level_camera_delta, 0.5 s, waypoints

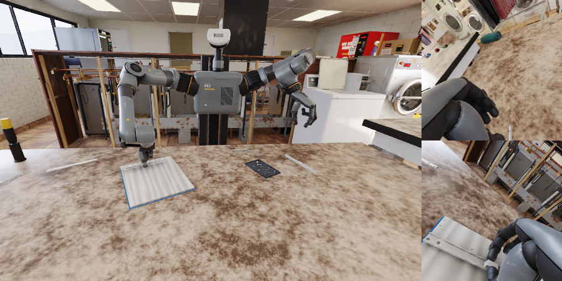R -304 469 811, -3 100 0, -32 -1 95, 1, tips 17 33 108, 25 55 109, 6 45 63, -14 42 57. L 399 242 809, 0 100 0, -82 0 57, 26, tips 17 -26 124, 25 -68 125, 6 -68 125, -13 -41 66. Base. Camera 1245, 1 38 92, 100 -2 0

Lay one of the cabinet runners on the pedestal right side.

R501507499500499500499t501506498i499494496m500500500r500499500 L500500500500500500499t500500500i500500500r500500500
